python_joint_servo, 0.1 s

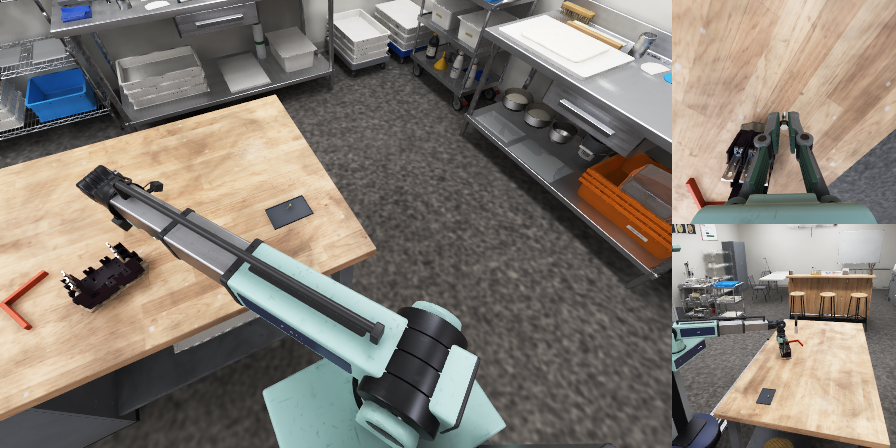R joints -32 86 156 156 -5 -86 -92, 716 388 127, 5 -8 -100, -83 -56 0, 10. Torso joints 680. Base. Camera 20 138 899, 52 -25 -82, -44 -90 0
arm.servo_j([-0.559, 1.497, 0.156, 0.156, -0.095, -1.494, -1.602])
arm.gripper.move(0.010)
torso.move(0.680)
base.move(0.000, 0.000, 0.000)

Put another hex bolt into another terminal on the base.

arm.servo_j([-0.566, 1.516, 0.170, 0.170, 0.063, -1.510, -1.483])
arm.gripper.move(0.000)
